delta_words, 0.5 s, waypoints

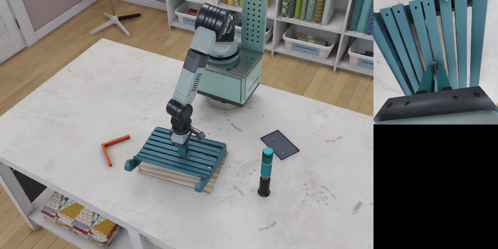R -96 1166 1056, 0 100 -1, -39 -1 -92, 13. Camera 1272, -5 69 72, 100 7 0

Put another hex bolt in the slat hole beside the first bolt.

R right 8 near 4
